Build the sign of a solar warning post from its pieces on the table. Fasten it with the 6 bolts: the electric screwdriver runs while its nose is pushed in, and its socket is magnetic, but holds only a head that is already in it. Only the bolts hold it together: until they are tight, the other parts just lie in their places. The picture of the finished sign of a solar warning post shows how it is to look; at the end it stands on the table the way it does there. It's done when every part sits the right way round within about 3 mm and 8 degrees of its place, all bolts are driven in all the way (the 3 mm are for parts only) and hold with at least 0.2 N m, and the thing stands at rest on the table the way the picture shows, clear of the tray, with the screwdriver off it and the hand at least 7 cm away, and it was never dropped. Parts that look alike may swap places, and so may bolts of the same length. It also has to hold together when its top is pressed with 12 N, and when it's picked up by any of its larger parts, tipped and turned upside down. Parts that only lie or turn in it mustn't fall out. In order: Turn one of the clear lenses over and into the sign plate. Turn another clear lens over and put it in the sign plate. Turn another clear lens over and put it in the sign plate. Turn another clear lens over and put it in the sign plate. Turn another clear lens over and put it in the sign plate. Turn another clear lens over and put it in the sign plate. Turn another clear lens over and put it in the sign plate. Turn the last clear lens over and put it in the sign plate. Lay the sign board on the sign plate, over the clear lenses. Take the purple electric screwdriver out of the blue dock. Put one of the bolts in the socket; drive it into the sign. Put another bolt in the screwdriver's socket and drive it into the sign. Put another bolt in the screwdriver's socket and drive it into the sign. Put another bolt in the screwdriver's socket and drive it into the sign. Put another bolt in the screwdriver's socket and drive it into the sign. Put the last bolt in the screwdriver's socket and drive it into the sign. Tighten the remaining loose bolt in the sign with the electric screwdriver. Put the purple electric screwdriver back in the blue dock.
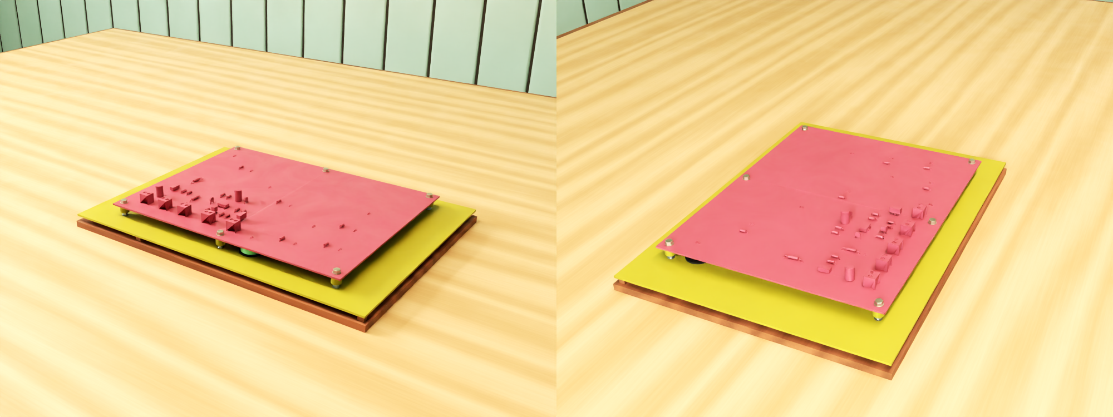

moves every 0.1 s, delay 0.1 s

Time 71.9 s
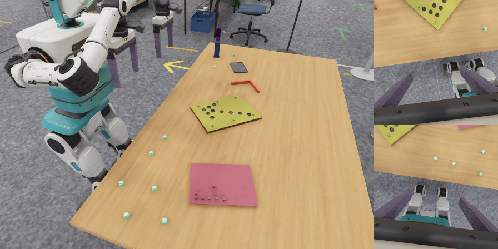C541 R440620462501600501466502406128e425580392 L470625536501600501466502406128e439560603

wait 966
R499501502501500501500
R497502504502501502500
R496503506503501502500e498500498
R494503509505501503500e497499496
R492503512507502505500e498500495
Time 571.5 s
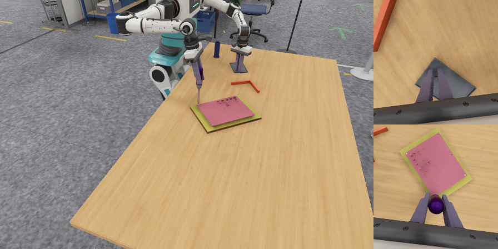C541 R518653512526596493467502406032e427590537 L588696623501600499423502564009e581618697

hold
R500501500
R500502500 L500500500500500500497
R500503500 L502499502
R500504500 L504498503
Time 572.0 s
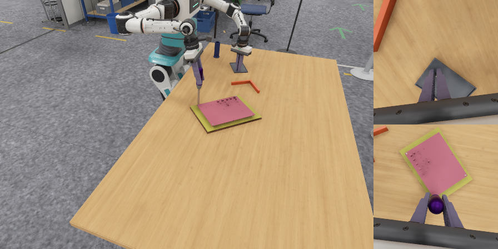C541 R518653512526596493467502406032e427590537 L588696623501600499423502564006e581618697

L505499502
R499504500 L505501502
hold
R500504500 L501501500500500500506
hold
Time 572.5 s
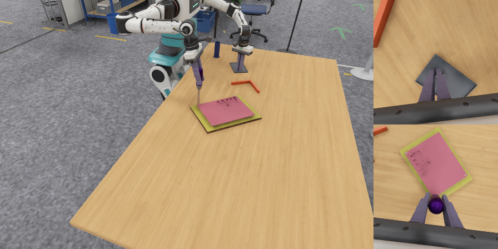C541 R518654512526596493467502406032e427590537 L590696625501600499423502564006e581618698

hold
hold
hold
R499502500
L499500499
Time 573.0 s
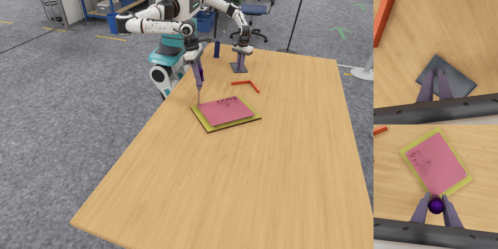C541 R518654512526596493467502406032e427590537 L590696625501600499423502564012e581618698

R500500500 L497500497
R500498500e501504499 L496500496
L498500497
hold
hold
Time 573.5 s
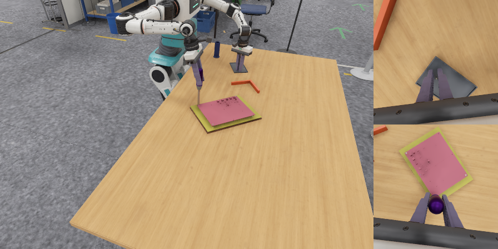C541 R518654512526596493467502406032e427591537 L589696623501600499423501564012e581618697

L500500500500500500496
hold
hold
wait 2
L500500500500500500497
hold
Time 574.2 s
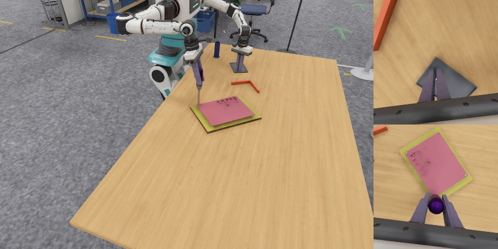C541 R518654512526596493467502406032e427591537 L589696623501600499423501564006e581618696

hold
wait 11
L500498501
L500487501
L501475500499498500500
R500500500 L501468500499493503500e505484503
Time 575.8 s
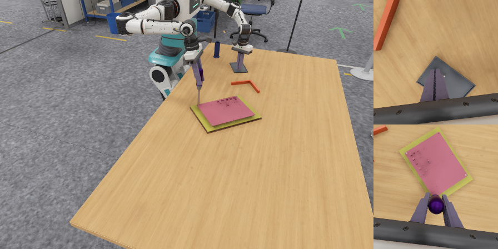C541 R518654512526596493467502406032e427591537 L589690623501600498422502563002e582616697

L501469500499489505500
R500501500 L502481499499486507500
R499502500 L501493499499484508500
R499503500 L501498498499483508500
R500504500 L502498498499483507500
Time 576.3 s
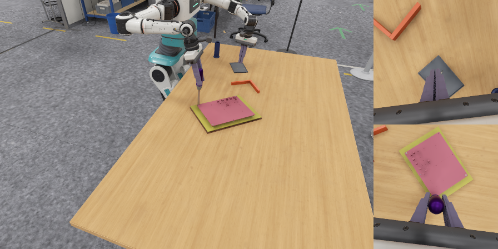C541 R518654512526596493467502406032e427591537 L589681623489599495409492540002e583613698

R500504500 L502498498498483507500
R500504500 L501498498498483508500
L501498498499483508500
L502497497499483508500
R499504500 L502497498500484508500
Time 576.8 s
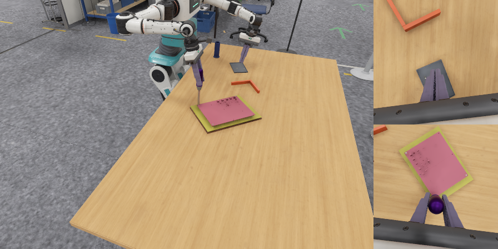C541 R518655512526596493467502406032e427591537 L589679622477596486403478508002e583616701

L502497498500484508500
R500505500 L502497498500483508500
L502497498500483509500
R500506500 L502497498501484509500e500500503
R499506500e500502500 L502497498501485509500
